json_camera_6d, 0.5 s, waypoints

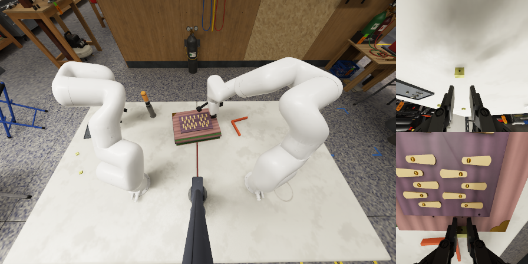R 101 -119 891, 7 52 85, -21 -83 52, 16. L -568 -47 901, -18 83 53, 91 34 -22, 27. Camera 794, 0 -53 -85
{"right": {"position": [0.101, -0.119, 0.891], "rotation": [-0.976, 0.212, -0.054, -0.209, -0.826, 0.523], "gripper": 0.016}, "left": {"position": [-0.568, -0.047, 0.901], "rotation": [0.362, -0.448, 0.817, 0.914, 0.341, -0.218], "gripper": 0.027}}

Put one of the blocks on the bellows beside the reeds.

{"right": {"position": [0.101, -0.126, 0.879], "rotation": [-0.978, 0.165, -0.129, -0.209, -0.827, 0.522], "gripper": 0.000}, "left": {"position": [-0.568, -0.047, 0.901], "rotation": [0.367, -0.449, 0.815, 0.912, 0.345, -0.220], "gripper": 0.027}}
